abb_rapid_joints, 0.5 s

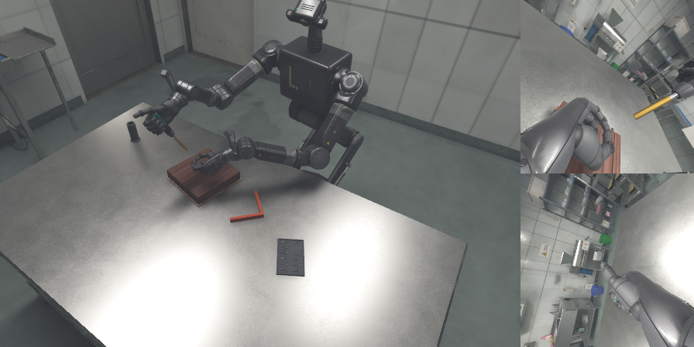R joints 68 12 -25 72 22 -53 127, 779 -118 347, 69 72 5, 64 -58 -50, 0, tips 65 95 79, 22 48 76, 5 45 74, -11 43 73, -29 47 75. L joints 49 5 -39 78 28 -41 95, 659 -88 134, 24 -93 -28, -92 -31 24, 0, tips 18 -40 106, 19 -52 108, 7 -45 64, -10 -42 57, -21 -41 52. Torso joints 229. Base. Camera 1249 845 1059, -53 -51 -68, -69 72 1
T_ROB_R: MoveAbsJ [68.4,11.9,-24.5,72.4,21.8,-52.6,126.8], vmax, fine, tool0;
T_ROB_R: g_MoveTo 0.0;
T_ROB_R: Set_thumb [65.1,95.0,79.3];
T_ROB_R: Set_index [22.1,48.4,75.6];
T_ROB_R: Set_middle [5.0,44.8,74.1];
T_ROB_R: Set_ring [-11.5,42.9,72.5];
T_ROB_R: Set_little [-29.0,47.0,74.6];
T_ROB_L: MoveAbsJ [49.2,4.9,-38.7,77.6,27.7,-40.8,94.7], vmax, fine, tool0;
T_ROB_L: g_MoveTo 0.0;
T_ROB_L: Set_thumb [17.8,-39.7,105.9];
T_ROB_L: Set_index [19.2,-52.2,107.6];
T_ROB_L: Set_middle [6.7,-44.9,64.4];
T_ROB_L: Set_ring [-9.7,-42.4,56.9];
T_ROB_L: Set_little [-21.3,-41.3,51.6];
Set_torso [229.0];
Set_base [0.0,0.0,0.0];

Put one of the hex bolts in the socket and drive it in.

T_ROB_R: MoveAbsJ [62.5,15.8,-24.8,74.7,39.9,-41.4,115.0], vmax, fine, tool0;
T_ROB_R: Set_thumb [64.6,95.3,79.3];
T_ROB_R: Set_index [22.1,48.0,72.9];
T_ROB_R: Set_middle [5.0,45.3,70.5];
T_ROB_R: Set_ring [-11.5,43.9,70.2];
T_ROB_R: Set_little [-29.0,46.7,74.1];
T_ROB_L: MoveAbsJ [49.2,4.9,-38.8,77.5,27.7,-40.7,94.7], vmax, fine, tool0;
T_ROB_L: g_MoveTo 0.5;
T_ROB_L: Set_thumb [18.5,-41.9,104.9];
T_ROB_L: Set_index [19.5,-48.6,105.6];
T_ROB_L: Set_middle [6.7,-44.9,64.3];
T_ROB_L: Set_ring [-9.8,-41.9,57.6];
T_ROB_L: Set_little [-21.1,-41.3,51.5];
